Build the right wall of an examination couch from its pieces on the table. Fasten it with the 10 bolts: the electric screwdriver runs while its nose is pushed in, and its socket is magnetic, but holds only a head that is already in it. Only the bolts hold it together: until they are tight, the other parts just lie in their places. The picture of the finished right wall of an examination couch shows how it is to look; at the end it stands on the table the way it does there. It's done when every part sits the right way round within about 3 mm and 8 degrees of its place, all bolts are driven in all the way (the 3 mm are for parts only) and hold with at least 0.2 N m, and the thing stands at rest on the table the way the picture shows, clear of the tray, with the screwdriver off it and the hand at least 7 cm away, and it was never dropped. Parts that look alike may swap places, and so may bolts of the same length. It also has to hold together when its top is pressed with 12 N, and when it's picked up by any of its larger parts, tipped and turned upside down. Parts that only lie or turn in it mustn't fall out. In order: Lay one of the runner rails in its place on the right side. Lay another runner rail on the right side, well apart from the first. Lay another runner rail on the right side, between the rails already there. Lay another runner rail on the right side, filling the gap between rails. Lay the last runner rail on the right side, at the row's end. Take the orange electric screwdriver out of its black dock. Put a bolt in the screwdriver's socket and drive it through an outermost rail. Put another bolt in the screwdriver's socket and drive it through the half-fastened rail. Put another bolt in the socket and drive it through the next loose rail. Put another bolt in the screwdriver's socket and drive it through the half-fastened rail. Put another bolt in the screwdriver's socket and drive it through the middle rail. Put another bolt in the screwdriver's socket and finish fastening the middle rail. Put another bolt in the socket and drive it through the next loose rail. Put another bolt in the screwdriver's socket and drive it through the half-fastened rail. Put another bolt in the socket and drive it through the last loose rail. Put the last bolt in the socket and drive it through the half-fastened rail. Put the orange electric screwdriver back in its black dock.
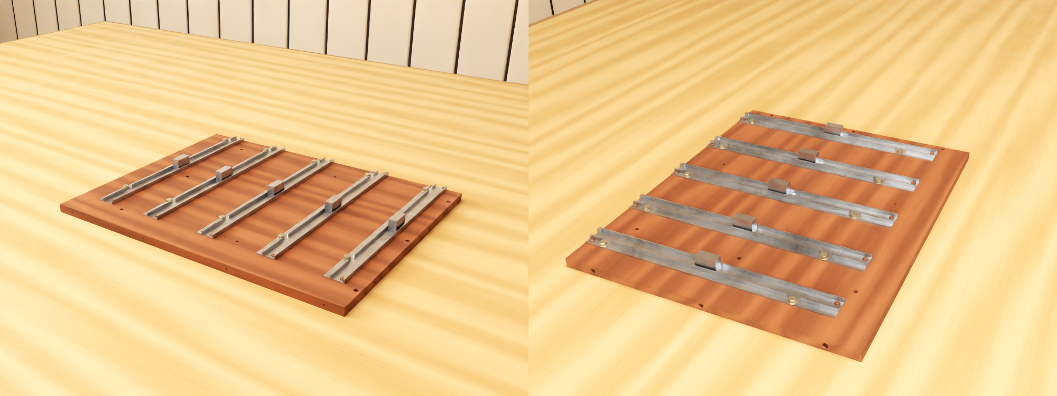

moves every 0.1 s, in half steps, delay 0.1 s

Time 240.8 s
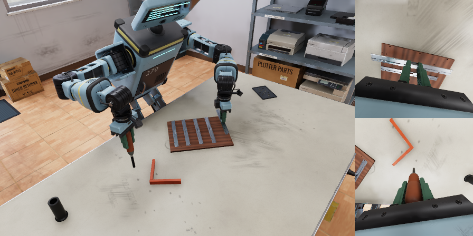C536 R438668440499600501453500412031e375622484 L544699514501600502510502401017e551641590

L501520499
L501528499
L500530500
L499526501
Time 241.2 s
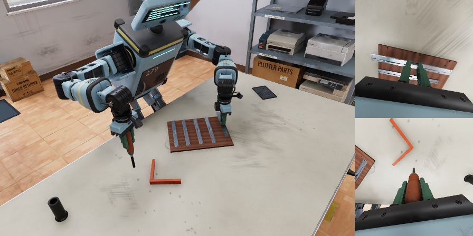C536 R438668440499600501453500412031e375622484 L544706514501600502510502401017e550644590

L500516500
hold
hold
L499500501
hold
